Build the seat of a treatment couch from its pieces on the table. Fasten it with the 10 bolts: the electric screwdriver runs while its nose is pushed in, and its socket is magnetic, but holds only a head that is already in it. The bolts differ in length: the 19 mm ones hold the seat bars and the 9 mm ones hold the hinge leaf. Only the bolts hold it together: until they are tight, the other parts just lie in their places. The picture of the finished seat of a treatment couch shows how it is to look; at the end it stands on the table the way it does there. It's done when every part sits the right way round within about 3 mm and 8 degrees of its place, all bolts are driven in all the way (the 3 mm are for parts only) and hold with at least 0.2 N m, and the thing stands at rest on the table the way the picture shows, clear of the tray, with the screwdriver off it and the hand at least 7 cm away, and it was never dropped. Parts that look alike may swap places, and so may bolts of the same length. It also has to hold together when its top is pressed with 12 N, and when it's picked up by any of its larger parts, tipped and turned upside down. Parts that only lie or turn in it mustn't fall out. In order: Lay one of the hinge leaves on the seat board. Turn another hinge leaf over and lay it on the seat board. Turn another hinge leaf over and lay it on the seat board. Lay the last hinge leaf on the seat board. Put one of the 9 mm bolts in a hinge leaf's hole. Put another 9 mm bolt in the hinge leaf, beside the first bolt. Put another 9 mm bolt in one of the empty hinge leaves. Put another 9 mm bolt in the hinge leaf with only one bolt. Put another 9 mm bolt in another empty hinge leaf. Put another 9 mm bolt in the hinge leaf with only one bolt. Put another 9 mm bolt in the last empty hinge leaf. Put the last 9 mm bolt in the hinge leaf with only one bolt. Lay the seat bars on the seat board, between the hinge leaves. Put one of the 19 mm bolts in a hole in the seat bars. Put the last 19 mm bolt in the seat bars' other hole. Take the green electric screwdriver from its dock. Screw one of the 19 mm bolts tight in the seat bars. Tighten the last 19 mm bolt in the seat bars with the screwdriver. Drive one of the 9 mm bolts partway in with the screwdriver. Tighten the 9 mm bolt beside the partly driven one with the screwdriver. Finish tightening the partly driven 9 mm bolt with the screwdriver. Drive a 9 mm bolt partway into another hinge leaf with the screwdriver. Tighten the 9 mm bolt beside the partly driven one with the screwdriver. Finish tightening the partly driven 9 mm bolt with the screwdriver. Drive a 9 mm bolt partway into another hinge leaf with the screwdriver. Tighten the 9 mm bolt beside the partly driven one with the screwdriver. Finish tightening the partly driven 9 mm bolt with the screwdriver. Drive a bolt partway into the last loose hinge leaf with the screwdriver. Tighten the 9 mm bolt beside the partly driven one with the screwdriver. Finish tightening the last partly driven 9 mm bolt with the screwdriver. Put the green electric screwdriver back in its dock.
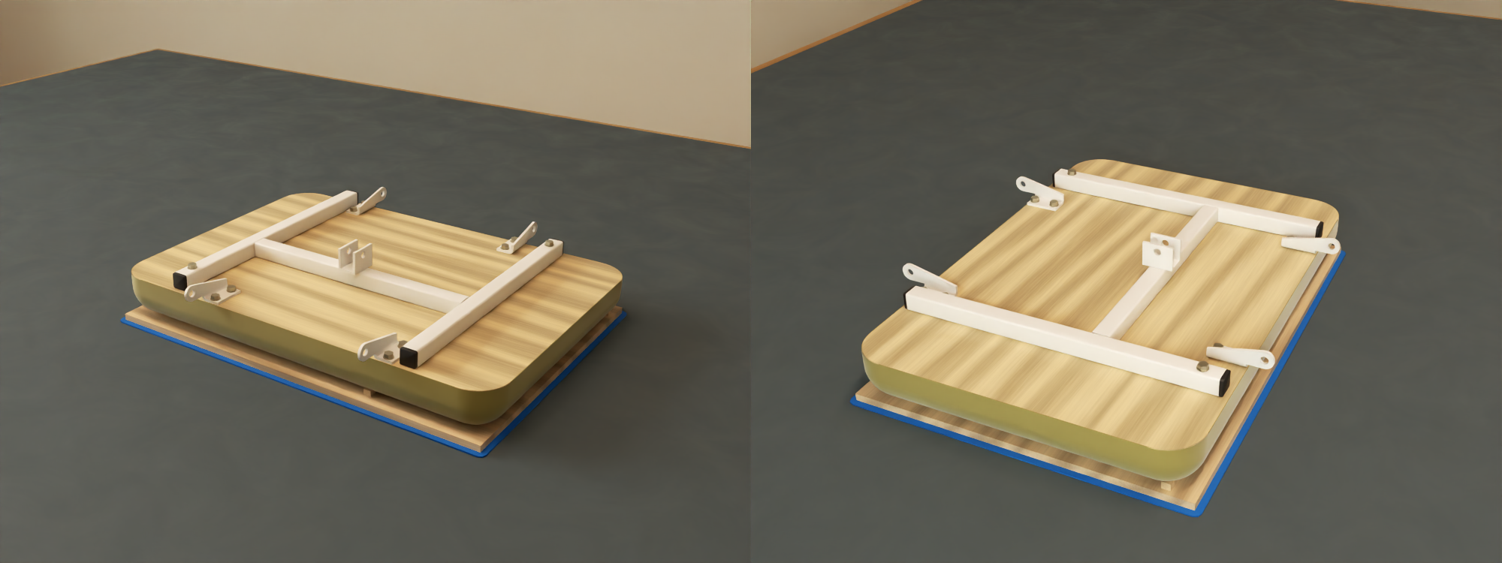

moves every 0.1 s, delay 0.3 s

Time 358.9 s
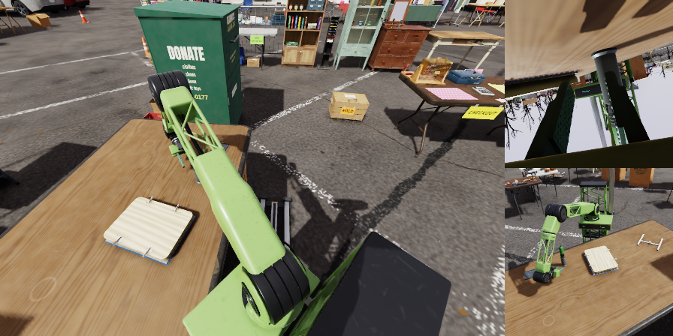C545 R412687440545548424586500551036e426573421

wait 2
B500500499
B504495490
B510487474
B518478457
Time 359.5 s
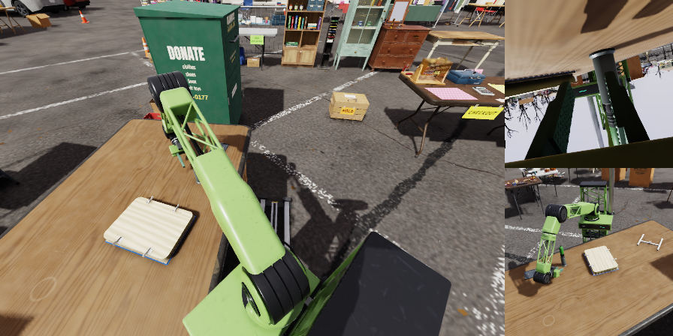C545 R412687440545547425586500552036e426573421

B523474446
B524474445
B521479453
B515487470
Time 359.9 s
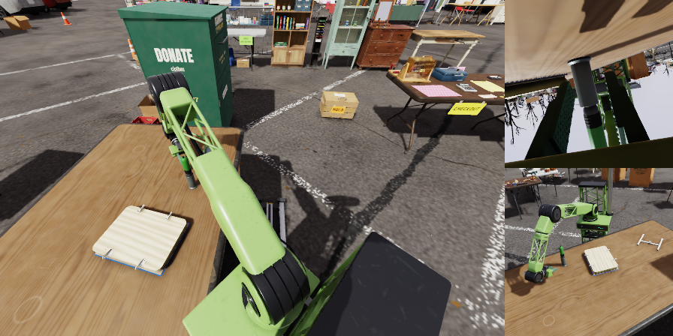C545 R412687441546548425586500552036e429573426

B506496488
hold
hold
hold
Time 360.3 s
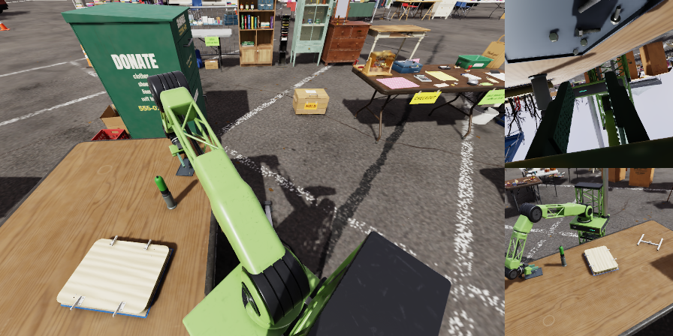C545 R412687440545547424586500551036e426573421

hold
hold
hold
hold
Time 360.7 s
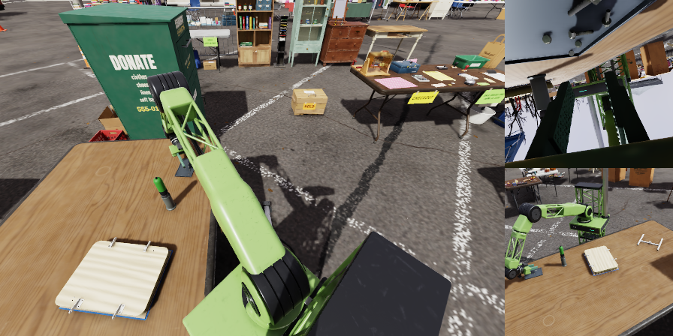C545 R412687440545548425586500552036e426573421

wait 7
R499501500
R500502500
R500504500
R501505499
R500506499
R500505500
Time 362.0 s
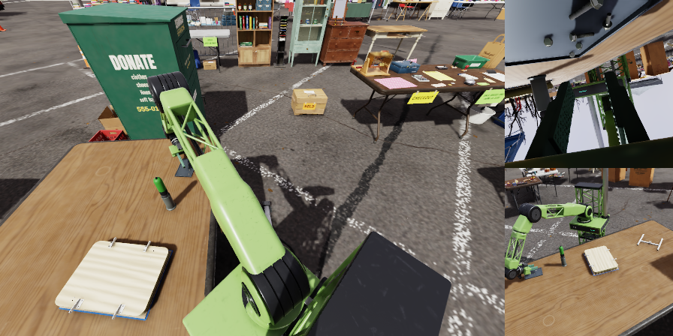C545 R412688440545548425586500552036e426574422

R500503500
R501502500
hold
hold
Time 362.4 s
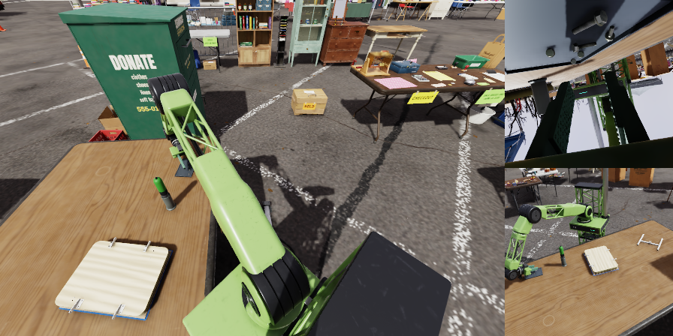C545 R412690440545548425586500552036e426575422

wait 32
R499501500
R499504500500500500477
R499507500
R500509500
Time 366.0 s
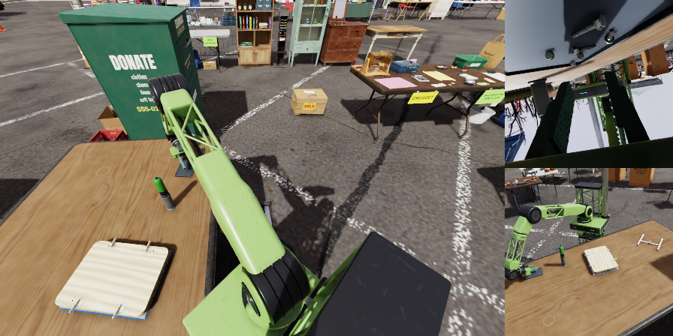C545 R412690440545548425586500552036e425575422

R500509500
R500508500
R500507500
R499506500
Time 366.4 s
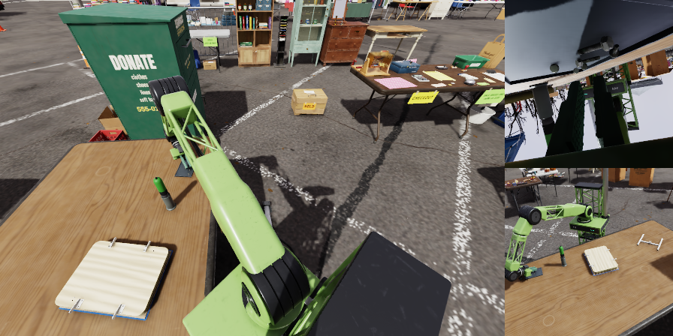C545 R412693440546547425586500552013e425577423

R499505500
R500504500
hold
R500501500
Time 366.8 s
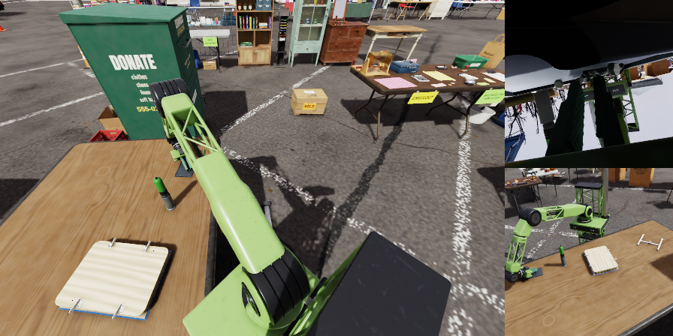C545 R412696440546547425586500552013e424580423

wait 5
R500501500500500500487
hold
hold
hold
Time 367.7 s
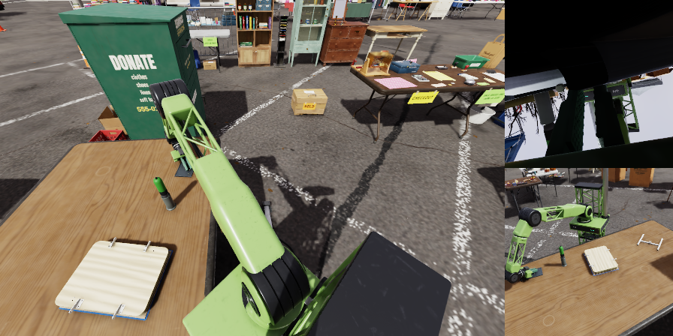C545 R412697440545547425586500552010e424581424

hold
hold
hold
hold
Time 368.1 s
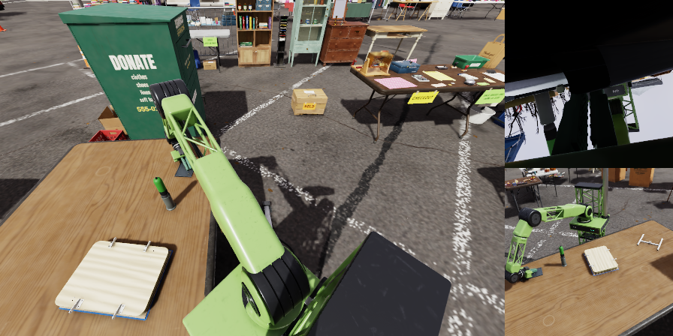C545 R412697440545547425586500552006e424581424

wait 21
R500500500
R500497500
R500494501501500501500
R500488501502499502500
R501481502504498504500
R502473503508496509500
R503469505512494513500
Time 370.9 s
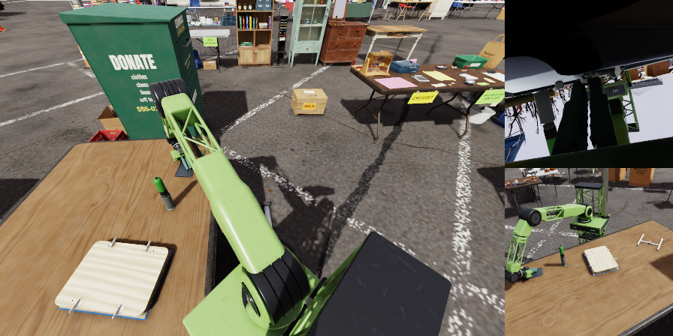C545 R412696440545548425586500552006e425579423

R502467507516493517500
R502468509517492519500
R502467509518492520500
R501466510518492520500
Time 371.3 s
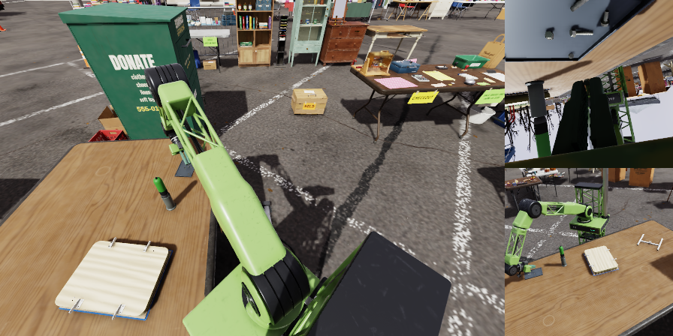C545 R413684442542564435581505558006e430556415

R501464510519492520500
R501462511519492521500
R500460511520491522500
R500459511520491522500
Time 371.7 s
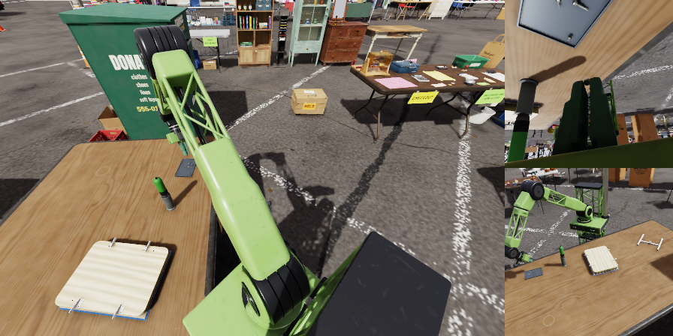C545 R413669446525588460571512570006e442529401

R500459510520491522500
R500465509517492518500
R500472507513494514500
R498484505508497509500
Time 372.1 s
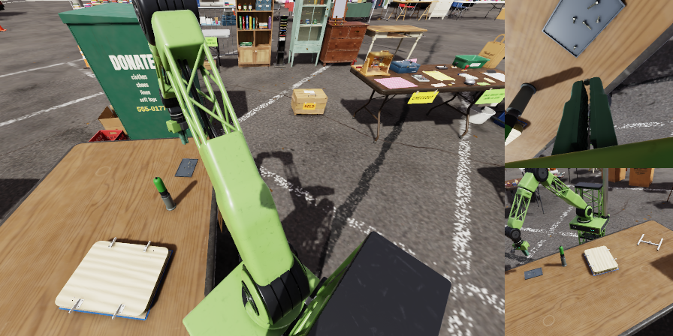C545 R413655450502599485559511580006e453511389

R499492502504499505500
R499497501
hold
hold
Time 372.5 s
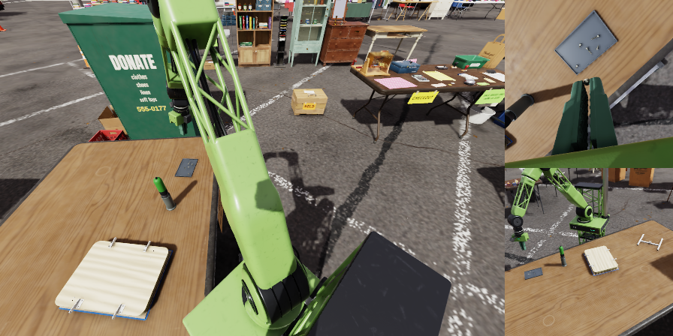C545 R413642453480598504549506587006e464498378

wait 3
R501500500 B499500500
B496503503
B490508507
B482514513
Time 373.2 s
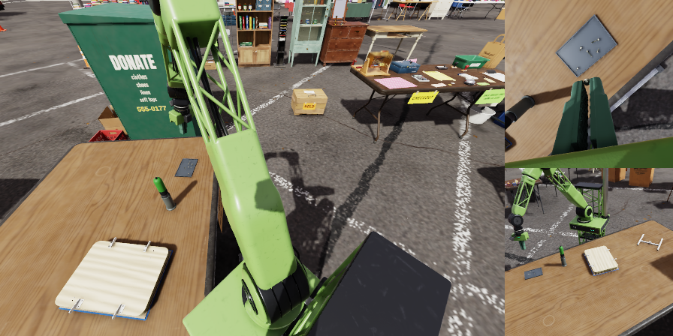C545 R413642453479598505549506587006e465498378

B475521518
B469526522
B464531526
B460536529
